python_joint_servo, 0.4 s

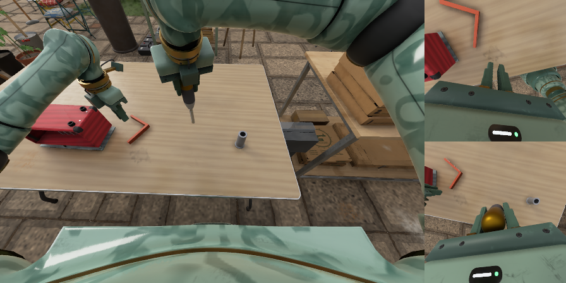R joints 109 6 -84 97 116 -108 105, 463 68 351, 35 12 -93, 35 -94 1, 34. L joints 63 51 -46 102 127 -141 -117, 483 315 221, -1 0 -100, -53 -85 0, 11. Torso joints 328. Base. Head 0 57. Camera 140 0 590, 54 0 -84, 0 -100 0
right.servo_j([1.900, 0.099, -1.472, 1.688, 2.030, -1.886, 1.836])
right.gripper.move(0.034)
left.servo_j([1.107, 0.885, -0.810, 1.779, 2.210, -2.458, -2.045])
left.gripper.move(0.011)
torso.move(0.328)
base.move(0.000, 0.000, 0.000)
head.move(0.000, 0.996)

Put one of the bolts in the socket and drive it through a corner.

right.servo_j([1.902, 0.099, -1.471, 1.688, 2.032, -1.887, 1.837])
right.gripper.move(0.024)
left.servo_j([1.106, 0.886, -0.809, 1.780, 2.210, -2.457, -2.045])
base.move(0.002, 0.014, 0.000)
